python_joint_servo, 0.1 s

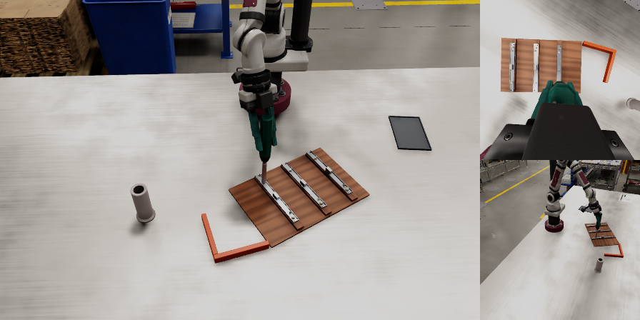R joints 13 13 125 22 32 -72, 382 -32 924, 34 16 -93, 43 -90 0, 28. Camera 1082 -115 1591, -70 2 -72, 3 100 0
arm.servo_j([0.235, 0.224, 2.181, 0.390, 0.561, -1.265])
arm.gripper.move(0.028)

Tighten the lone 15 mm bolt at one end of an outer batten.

arm.servo_j([0.234, 0.233, 2.178, 0.379, 0.562, -1.255])
arm.gripper.move(0.000)
